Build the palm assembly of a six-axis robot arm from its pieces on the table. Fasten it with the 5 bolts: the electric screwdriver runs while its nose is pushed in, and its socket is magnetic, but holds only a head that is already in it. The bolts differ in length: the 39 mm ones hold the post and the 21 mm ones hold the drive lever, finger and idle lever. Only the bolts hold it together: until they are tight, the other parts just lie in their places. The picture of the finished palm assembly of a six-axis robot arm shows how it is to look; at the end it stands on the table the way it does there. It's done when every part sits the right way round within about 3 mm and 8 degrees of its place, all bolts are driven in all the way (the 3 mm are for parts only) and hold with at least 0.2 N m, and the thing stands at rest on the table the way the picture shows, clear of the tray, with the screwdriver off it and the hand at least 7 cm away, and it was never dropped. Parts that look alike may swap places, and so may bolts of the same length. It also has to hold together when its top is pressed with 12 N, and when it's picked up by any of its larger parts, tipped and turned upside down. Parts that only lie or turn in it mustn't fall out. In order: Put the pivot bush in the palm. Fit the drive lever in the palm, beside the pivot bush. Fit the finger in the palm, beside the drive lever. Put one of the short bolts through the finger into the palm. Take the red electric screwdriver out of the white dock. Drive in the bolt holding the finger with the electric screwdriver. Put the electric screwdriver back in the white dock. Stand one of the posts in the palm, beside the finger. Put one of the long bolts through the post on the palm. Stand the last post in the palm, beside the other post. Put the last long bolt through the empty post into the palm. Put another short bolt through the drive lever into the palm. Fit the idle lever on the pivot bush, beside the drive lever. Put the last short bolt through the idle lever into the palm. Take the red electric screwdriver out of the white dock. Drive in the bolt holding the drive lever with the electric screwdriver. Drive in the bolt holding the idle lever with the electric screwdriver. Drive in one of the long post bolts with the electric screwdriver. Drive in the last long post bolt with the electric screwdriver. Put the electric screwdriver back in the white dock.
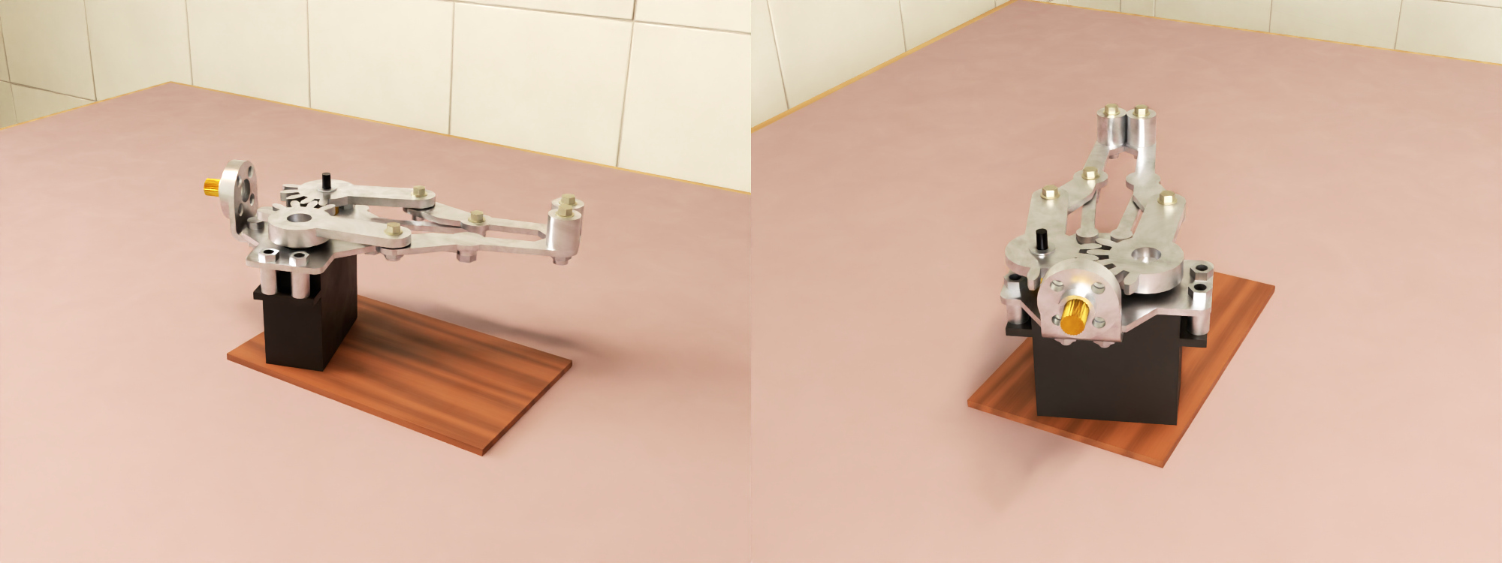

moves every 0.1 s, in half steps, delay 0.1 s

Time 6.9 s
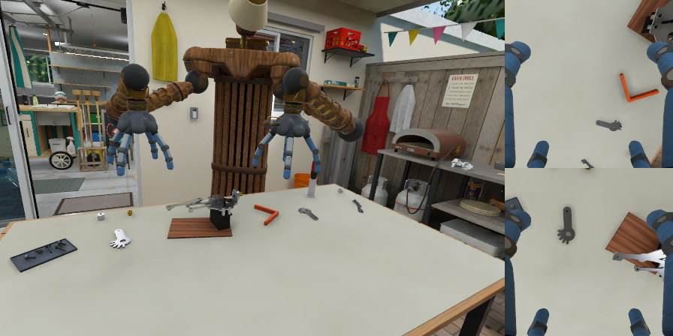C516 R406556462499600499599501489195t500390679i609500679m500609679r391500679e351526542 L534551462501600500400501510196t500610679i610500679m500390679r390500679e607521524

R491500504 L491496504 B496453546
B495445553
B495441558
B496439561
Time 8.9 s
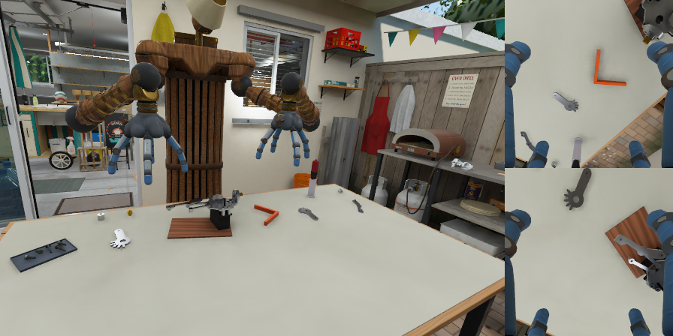C516 R420557446500600499595501532195t500390679i609500679m500609679r391500679e337526496 L536551500501600500406501467196t500610679i610500679m500390679r390500679e578521587

hold
hold
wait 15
Rt500502500i499500500m500499500r501500500
R494502508t500507500i493500500m500493500r507500500
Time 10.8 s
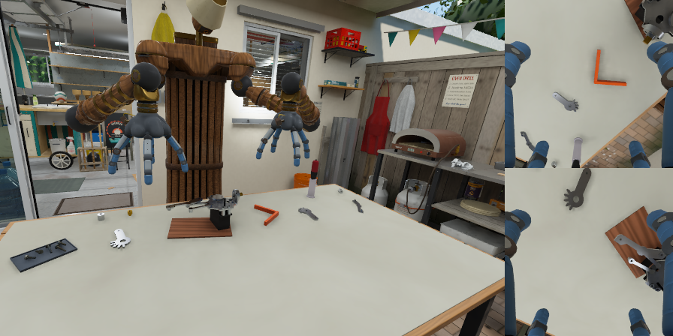C516 R420557446500600499595501532195t500390679i609500679m500609679r391500679e337526496 L536551500501600500406501467196t500610679i610500679m500390679r390500679e578521587

R489508515t500512500i488500500m500488500r512500500e484496504
R483516521t500511500i489500500m500489500r511500500e468488506
R476520527t500508500i489500500m500489500r511500500e459486508
R470524535t500505500i489500500m500489500r511500500e450482513
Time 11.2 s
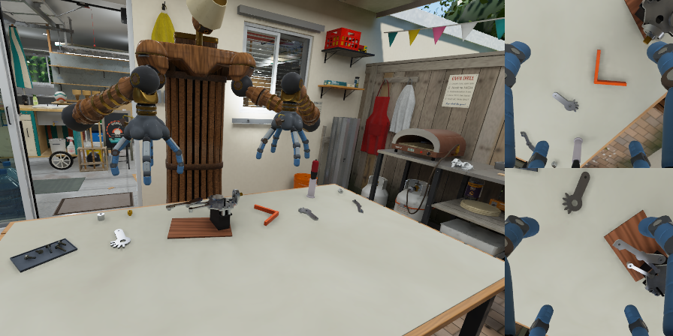C516 R417559449499600499595501532173t500404679i597500679m500597679r403500679e333526497 L537551500501600500406501467196t500610679i610500679m500390679r390500679e578521587

R467530541500502500500t500504500i489500500m500489500r511500500e440474515
R462532545t500506500i489500500m500489500r511500500e437466518
R460534547502502500500t500507500i489500500m500489500r511500500e437464520
R460534547501504498500t500508500i489500500m500489500r511500500e439460520
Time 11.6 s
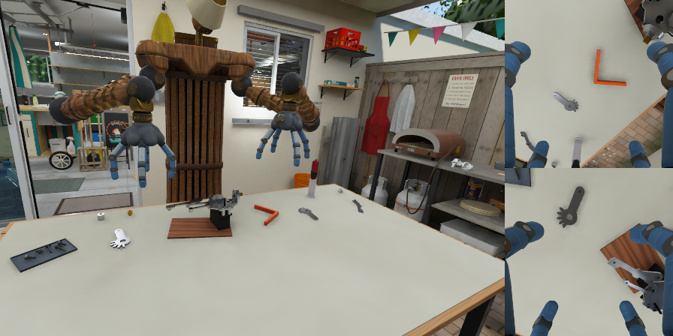C516 R410566458499600498595502531153t500411679i583500679m500583679r417500679e320520501 L536551500501600500406501467196t500610679i610500679m500390679r390500679e578521587

R460534547t500509500i489500500m500489500r511500500e441458521
R460534547502502500500t500509500i489500500m500489500r511500500e451478527
R460534547502504500500t500509500i488500500m500488500r512500500
R460536547502504500500t500509500i488500500m500488500r512500500
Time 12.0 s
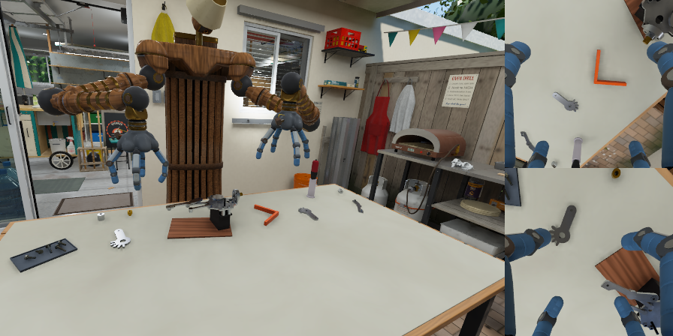C516 R401575468500600498596501529128t500422679i569500679m500570679r430500679e306513506 L536550500501600500406501467196t500610679i610500679m500390679r390500679e578521587

R462534547t500509500i488500500m500488500r512500500
R462534547500502500500t500511500i487500500m500487500r513500500
R462534547500504500500t500512500i487500500m500487500r513500500e467518539
R462536547502504500500t500512500i487500500m500487500r513500500
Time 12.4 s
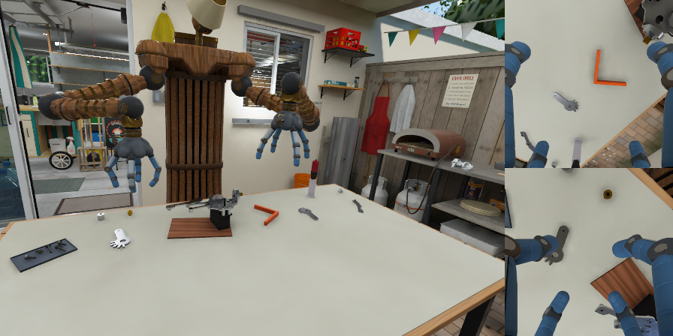C516 R393583478500600498596500526100t500434679i554500679m500554679r446500679e297519517 L536551500501600500406501467196t500610679i610500679m500390679r390500679e578521587

R462536547t500513500i487500500m500487500r513500500
R460536547500504502500t500513499i487500499m500487499r513500499
R460536547t500513499i486500499m500487499r513500499
R464534546500502500500t500513500i488500500m500488500r512500500
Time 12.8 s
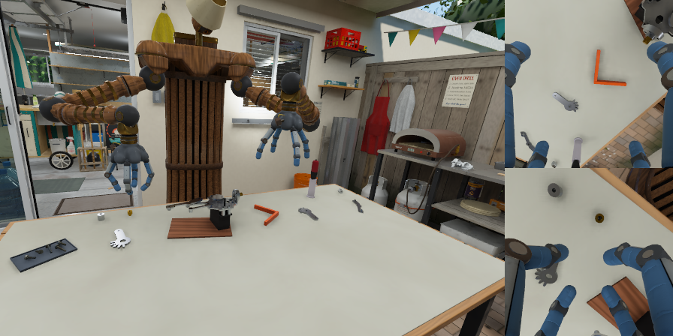C516 R384591488500600498597501524068t500451679i539500679m500539679r461500679e289523528 L536551500501600500406501467196t500610679i610500679m500390679r390500679e578521587

R466532544t500512500i495500500m500495500r505500500
R468528537t500512500i496500500m500495500r505500500
R472522530500502502500t500501500i496500499m500496499r504500499
R481516523t500507497i485500494m500485494r515500494
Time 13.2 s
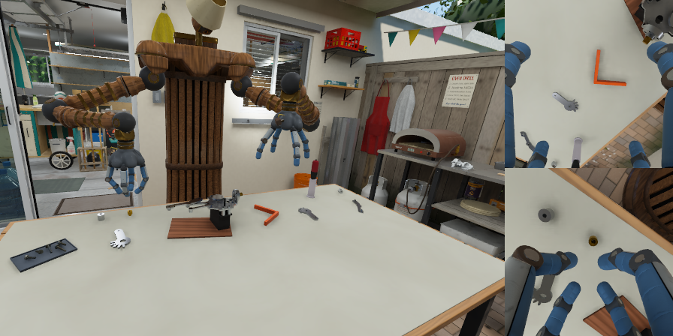C516 R376598496500600498597501523044t500466679i530500679m500530679r470500679e282526539 L536551501501600500406501467196t500610679i610500679m500390679r390500679e578521587

R488510517t500515492i475500487m500475487r525500487
R493506512502500500500t500521490i472500483m500472483r529500483
Rt500513494i483500490m500483490r517500490
R499498502500500500500t500503499i495502497m500494497r505502497
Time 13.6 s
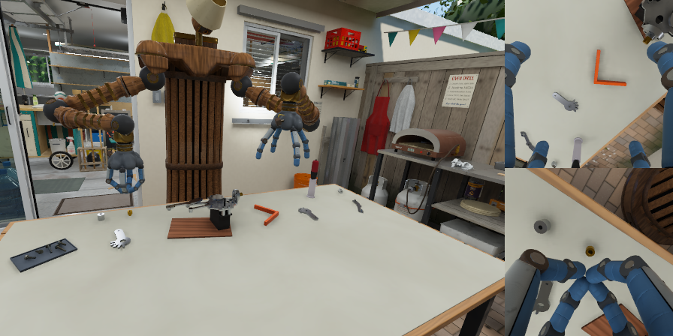C516 R374601500500600499597500522007t500483671i509498668m500510669r492497668e280526544 L536551500501600500406501467196t500610679i610500679m500390679r390500679e578521587

Rt500488508i520503510m500519509r479503510
Rm500519509
R500502502t500491506 L500502502
R500514502i507500503 L500514502
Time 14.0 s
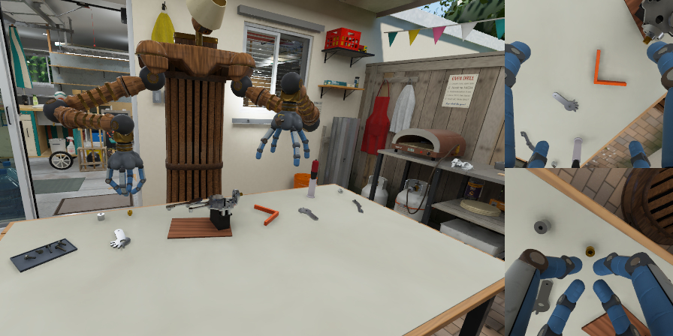C516 R374601499500600499597501522033t500472678i525500677m500525677r475500677e279526544 L536551500501600500406501467196t500610679i610500679m500390679r390500679e578521587

R500530502r498500501e502528493 L500530502e500530498
R500542502e500546494 L499542504e501546496
R500546502e500554492 L499546502e500552494
R500540500e500546492 L500540502e502544493
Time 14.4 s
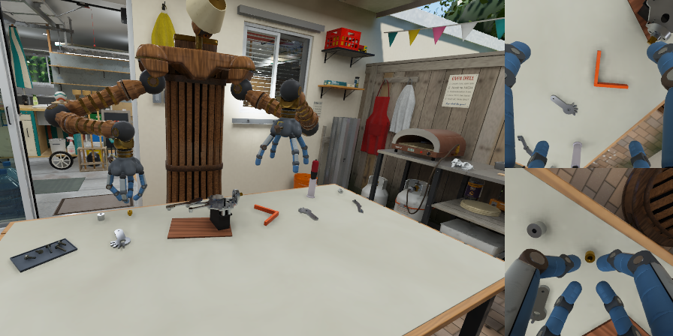C516 R374608500500600499597501522038t500471679i528500679m500529678r471500679e280532544 L536558501501600501406501467196t500610679i610500679m500390679r390500679e578527587

R500528502e500534492 L500528502
L501512504
R499500502
hold
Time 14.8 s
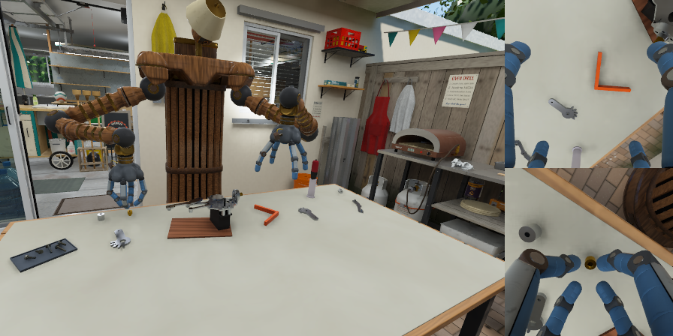C516 R374613499500600499597501522038t500471679i528500679m500529678r471500679e280539544 L536564500501600500406501467196t500610679i610500679m500390679r390500679e578534587

hold
hold
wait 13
Rt500498501i504500502m500502501r497500502
Rt500482506i517500506m500518506r474500507
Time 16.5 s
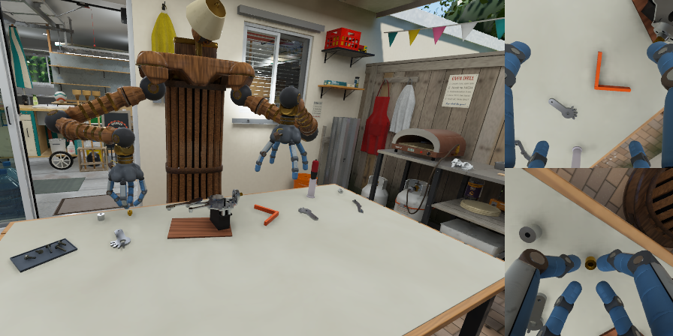C516 R374614499500600499597501522038t500471679i528500679m500529679r471500679e279538544 L536564501501600500406501467196t500610679i610500679m500390679r390500679e578534587

Rt500456507i562500506m500547507r430500504
Rt500443503i600500486m500565502r406500488
Rt500442494i594500472m500562494r416500475
Rt500462492i558500472
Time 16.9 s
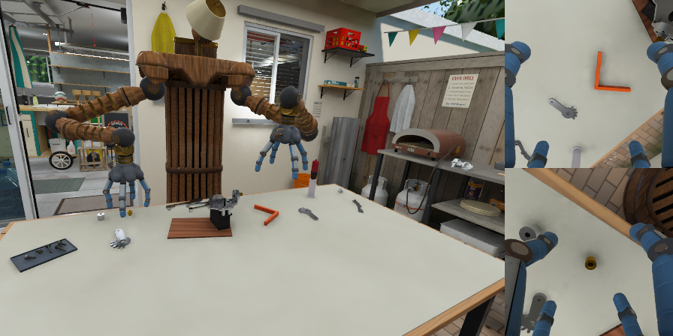C516 R374614499500600499597501522143t500419686i607500681m500582686r392500681e279538544 L536564501501600500406501467196t500610679i610500679m500390679r390500679e578534587

Rr479500486
Rt500493498i508500493r489500491
hold
hold
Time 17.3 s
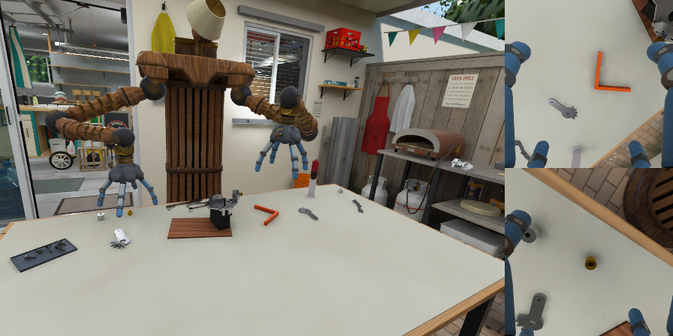C516 R374614499500600499597501522195t500390679i645500658m500609679r356500660e279538544 L536564501501600500406501467196t500610679i610500679m500390679r390500679e578534587

Rr499500499
Rt500501500
hold
R500498502t500505500m500496500
R500496502t500510500m500490500
R500492502t500512500m500488500
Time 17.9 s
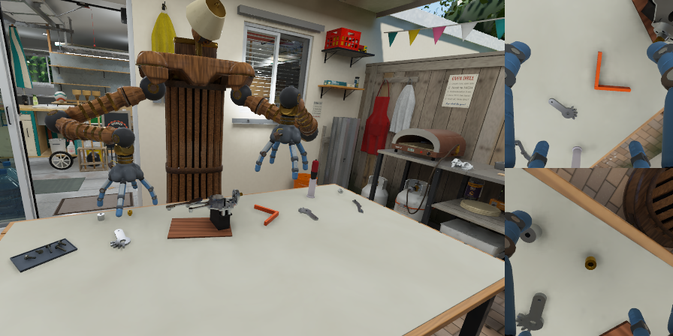C516 R374613499500600499597501522193t500393679i646500657m500607679r354500658e279538544 L536564501501600500406501467196t500610679i610500679m500390679r390500679e578534587

R500492502t500510500m500489500
R500492502t500507500m500489500
R500492502t500505500m500489500
R500490502t500505500m500489500
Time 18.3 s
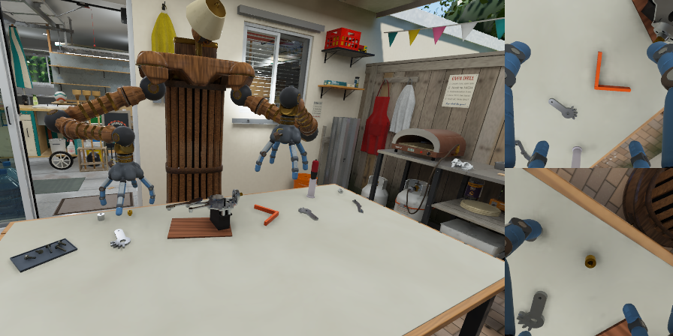C516 R374612499500600499597501522165t500407679i646500657m500591679r354500658e279538544 L536564501501600500406501467196t500610679i610500679m500390679r390500679e578534587

R500488502t500506500m500489500
R499488502t500507500m500488500
R499488502t500508500m500488500
R500486502t500508500m500488500
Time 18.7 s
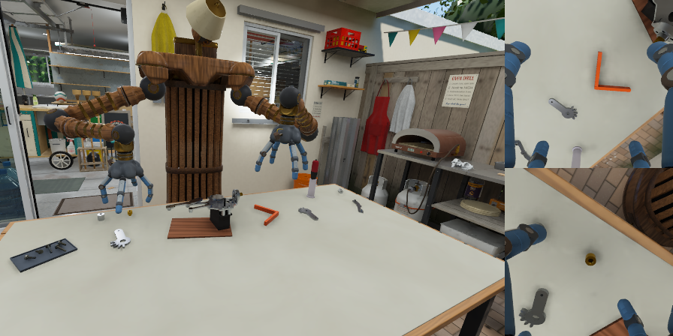C516 R374610499500600499597501522143t500414679i646500657m500577679r354500658e279537543 L536564500501600500406501467196t500610679i610500679m500390679r390500679e578534587

R500484502t500508500m500488500
R499486502t500508500m500488500
R496490501t500508500m500488500
R494498501t500508500m500488500
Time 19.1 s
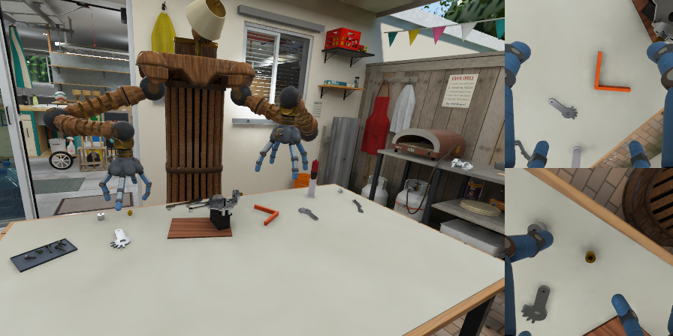C516 R374607500500600499597501522121t500424679i646500657m500565679r354500658e279536543 L536564500501600500406501467196t500610679i610500679m500390679r390500679e578534587

R494506501t500511500m500488500
R494510501t500512500m500488500
R496510501t500512500m500488500
R499510502t500512500m500487500
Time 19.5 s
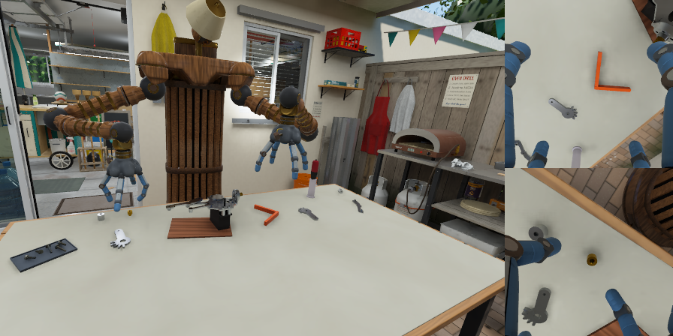C516 R372608499500600499597501522090t500438679i646500657m500548679r354500658e278536544 L536564501501600500406501467196t500610679i610500679m500390679r390500679e578534587

R499510502t500513500m500487500
R500508502t500513500m500487500
R500506502t500513500m500494500
R500506502t500513500m500494500
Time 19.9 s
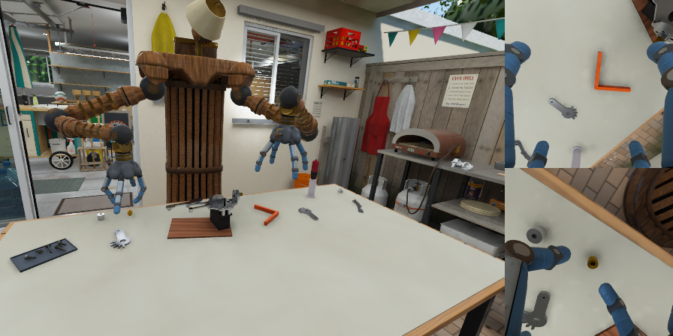C516 R372611499500600499597501522059t500455679i646500657m500533679r354500658e278537545 L536564501501600500406501467196t500610679i610500679m500390679r390500679e578534587

R500506502t500513500
R500504502t500504498i500500501m500492497r501500500
R500504502t500511494i497500503m500481491r504500503
Rt500517491i493500506m500473485r508500506
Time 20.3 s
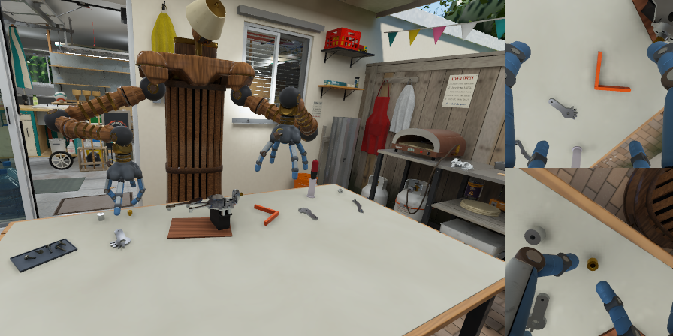C516 R372612499500600499597501522039t500467678i646500657m500526678r355500658e278537545 L536564501501600500406501467196t500610679i610500679m500390679r390500679e578534587

R500500502t500517492i493500506m500477487r508500506
Rt500509496i492500506m500489493r508500506
Rt500489508i505500495m500524512r494500495
Ri507500494r491500493
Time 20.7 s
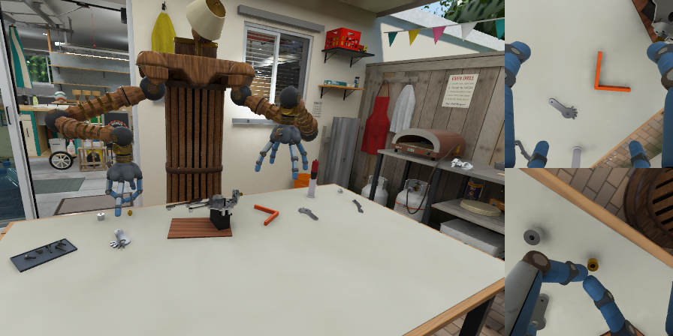C516 R372613499500600499597501522000t500484670i638500664m500503665r364500665e278538545 L536564501501600500406501467196t500610679i610500679m500390679r390500679e578534587

hold
hold
Rt500498501
Rt500499500
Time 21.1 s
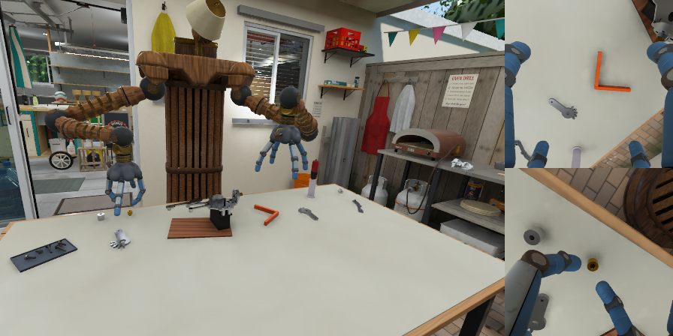C516 R372613499500600499597501522037t500472679i646500657m500528678r355500658e278538545 L536564501501600500406501467196t500610679i610500679m500390679r390500679e578534587

hold
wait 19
R500502502
R505514503
R509526504
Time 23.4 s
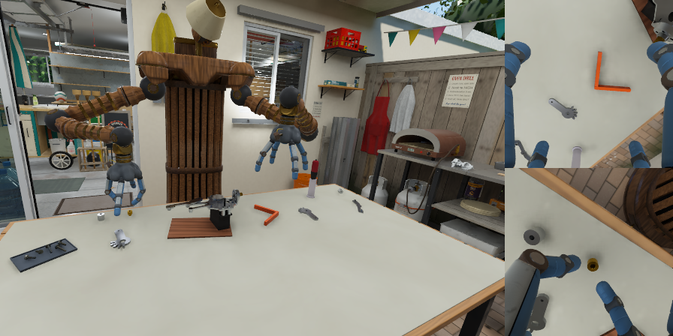C516 R372613499500600499597501522038t500471679i646500657m500529678r355500658e279538545 L536564501501600500406501467196t500610679i610500679m500390679r390500679e578534587

R510528506
R508526506
R505522503
R503520503
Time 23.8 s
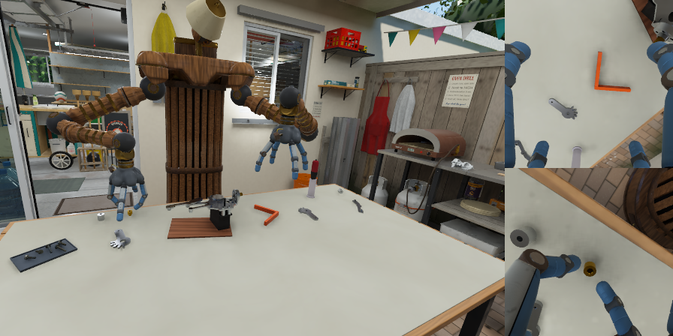C516 R374619500500600499597501522038t500471679i646500657m500529678r355500658e280541545 L536564500501600500406501467196t500610679i610500679m500390679r390500679e578534587

R500516502
R500514500
R500510502
hold
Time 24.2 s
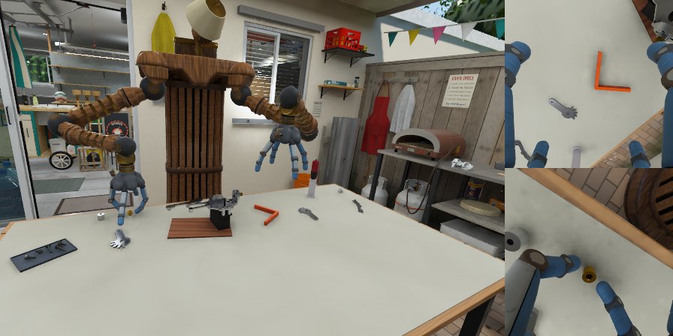C516 R374623500500600499597501522038t500471679i646500657m500529678r355500658e281543545 L536564501501600500406501467196t500610679i610500679m500390679r390500679e578534587

R499500502
Rt500503500m500498501
Rt500506500m500496501
Rm500495500
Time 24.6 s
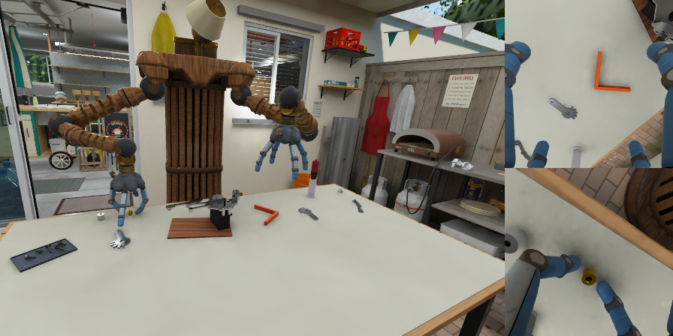C516 R374624500500600499597501522037t500472679i646500657m500529679r355500658e281543545 L536564501501600500406501467196t500610679i610500679m500390679r390500679e578534587

Rt500506500m500494500
Rt500506500m500494500
Rt500506500m500494500
Rt500506500m500494500
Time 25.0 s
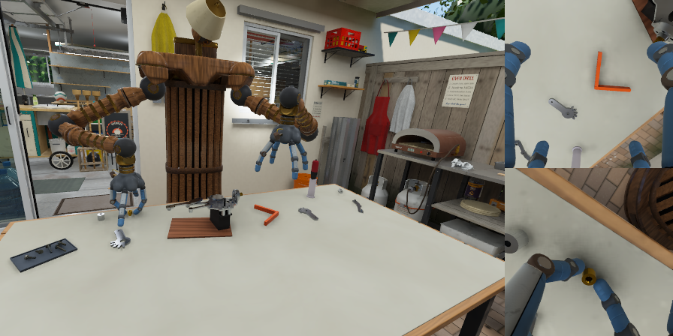C516 R374624500500600499597501522023t500480679i646500657m500523679r355500658e281543545 L536564501501600500406501467196t500610679i610500679m500390679r390500679e578534587

Rt500506500m500494500
Rt500502498m500497498
Rt500505496i497500502m500492495r502500502
Rt500508495i493500506m500488493r506500505
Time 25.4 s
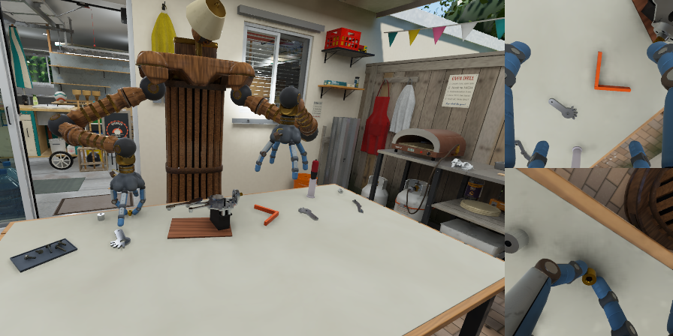C516 R374624500500600499597501522016t500483680i646500657m500519681r355500658e281543545 L536564501501600500406501467196t500610679i610500679m500390679r390500679e578534587

Rt500509495i492500506m500487493r508500506
Ri492500506r508500506
Ri492500506r508500506
Rt500508496i492500505r508500505
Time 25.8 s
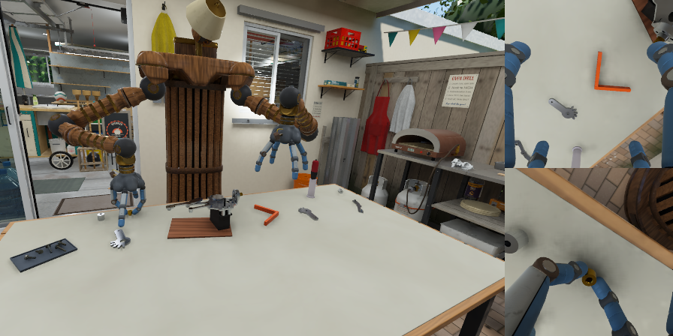C516 R374624500500600499597501522014t500484679i637500664m500518679r362500664e281543545 L536564500501600500406501467196t500610679i610500679m500390679r390500679e578534587

Ri492500505r508500505
Ri492500505r508500505
Ri492500504r508500504
Ri493500504r508500504
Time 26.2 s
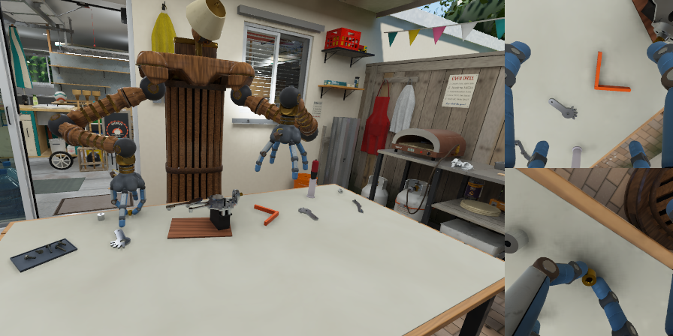C516 R374624500500600499597501522015t500484679i628500670m500518679r372500670e281543545 L536564501501600500406501467196t500610679i610500679m500390679r390500679e578534587

Ri493500504r507500504
hold
Ri494500503r504500503
Rr504500502
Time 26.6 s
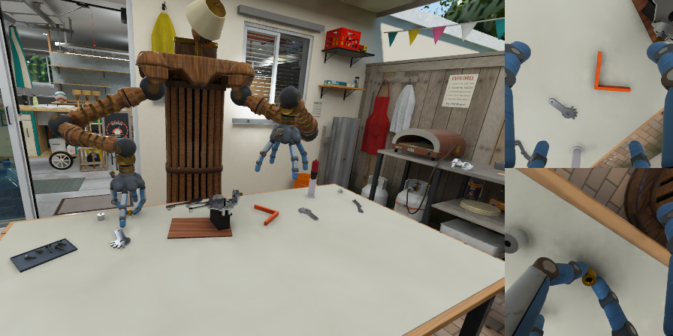C516 R374624500500600499597501522015t500484679i620500675m500518679r380500675e281543545 L536564501501600500406501467196t500610679i610500679m500390679r390500679e578534587

Rm500487493
hold
hold
hold
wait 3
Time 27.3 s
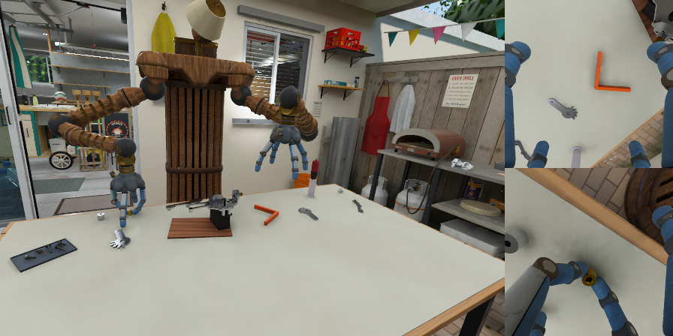C516 R374624500500600499597501522014t500484679i616500677m500518679r384500677e281543545 L536564501501600500406501467196t500610679i610500679m500390679r390500679e578534587

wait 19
Li505500498r495500498
Li517500493r483500493
Li520500490r480500490
Li522500487r478500487
Li516500489r484500489
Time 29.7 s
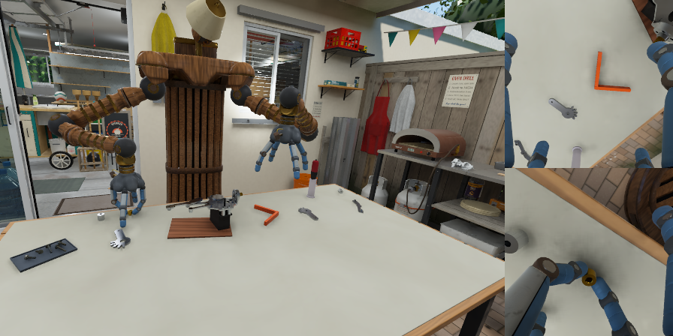C516 R374624500500600499597501522014t500484679i616500677m500518679r384500677e281543545 L536564501501600500406501467196t500610679i627500671m500390679r373500671e578534587

Li514500490r486500490
Li509500493r491500493
Li506500495r494500495
hold
